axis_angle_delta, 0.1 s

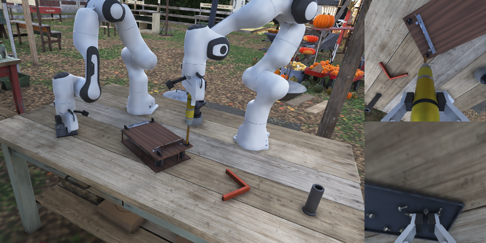R 495 -479 17, 0 0 -100, 36 93 0, 8. L 385 136 291, 0 1 -100, -75 -66 -1, 34. Camera 1263 511 648, -82 -38 -43, -45 89 8

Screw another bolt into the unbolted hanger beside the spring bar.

right position: 0.0 0.0 -0.1; rotation: -0.41 -0.90 -0.14 0.1; gripper: 0.9
left position: 0.0 0.0 0.0; rotation: 0.17 -0.76 0.63 0.2; gripper: 0.0
